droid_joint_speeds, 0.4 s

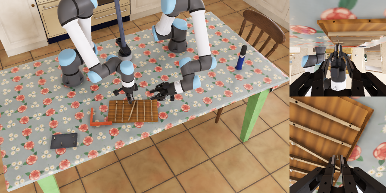R joints 18 13 126 138 90 -69, 451 -153 805, 0 0 -100, -100 5 0, 12. L joints 10 32 105 104 26 54, 512 -17 853, -39 -84 -37, 90 -43 1, 48. Camera 1603 -565 2151, -62 28 -73, 42 91 -1

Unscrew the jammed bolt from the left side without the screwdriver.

[-0.01, 0.00, 0.00, 0.00, -0.01, 2.03, 0.86, 0.00, 0.00, 0.00, 0.00, 0.00, 0.00, 0.44]
